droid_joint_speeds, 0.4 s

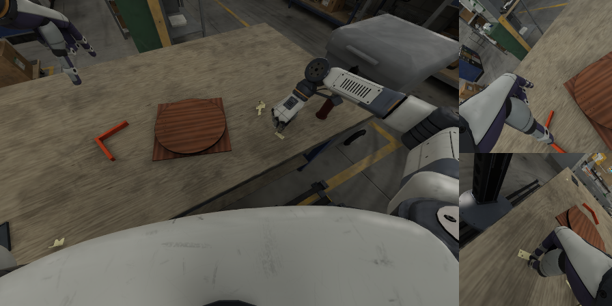R joints 65 57 -73 90 114 -84 -89, 475 -262 22, 0 0 -100, -46 89 0, 0, tips 15 38 125, 17 50 125, 7 44 65, -10 41 58, -21 40 52. L joints 97 64 -68 110 76 -89 44, 539 300 292, 0 0 -100, -100 0 0, 72, tips 15 12 123, 15 -106 124, 6 -43 74, -10 -40 66, -21 -39 60. Torso joints 579. Base. Camera 116 -9 514, 49 -6 -87, -13 -99 0

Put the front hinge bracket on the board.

[0.11, 0.04, 0.08, 0.06, 0.06, -0.08, 0.18, 1.00, 0.000, 0.000, 0.000, 0.000, 0.000, 0.000, 0.000, 0.003, -0.001, 0.000, 0.000, 0.000, -0.001, 0.003, 0.000, 0.00, 0.00, 0.00, 0.00, 0.00, 0.00, 0.00, 0.26, 0.000, 0.000, 0.000, 0.000, 0.000, 0.000, 0.000, 0.000, 0.000, 0.000, 0.000, 0.000, 0.000, 0.000, 0.000, 0.000, 0.000, 0.000, 0.000]
